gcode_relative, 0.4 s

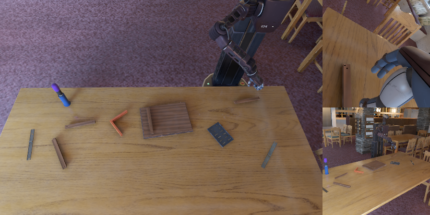R 467 -109 146, 1 1 -100, 42 91 1, 44, tips 12 11 104, 20 68 106, 5 67 105, -8 34 56, -18 33 50. Base. Camera 1259 -749 1180, -52 3 -85, 2 100 2

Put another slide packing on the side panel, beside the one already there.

G91 G1 X-17.5 Y-6.5 Z1.4 A0.0 B0.2 C-15.5 S44.1
